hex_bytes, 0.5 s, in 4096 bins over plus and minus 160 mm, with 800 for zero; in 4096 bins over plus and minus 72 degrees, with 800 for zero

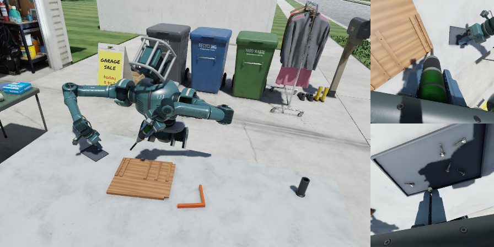R -478 894 1197, 29 91 29, -75 3 66, 2. L -177 687 1060, -55 82 15, -57 -51 65, 35. Base. Camera 930, 2 51 86, 100 -4 0

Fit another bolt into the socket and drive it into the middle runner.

7235AF74E85688E4B6FFF80F7FB7F5800800800FFF800800800
